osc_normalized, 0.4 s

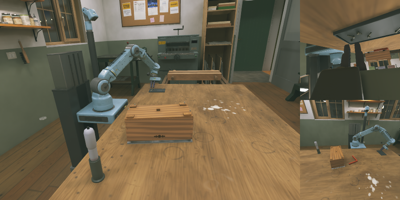R 362 412 37, -9 -58 -81, 99 -14 0, 11. Base. Camera 661 -1092 479, -20 91 -35, 98 19 -5

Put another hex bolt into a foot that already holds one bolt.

[-0.005, -0.014, -0.015, -0.098, 0.015, -0.007, 0.69, 0.000, 0.000, 0.000]
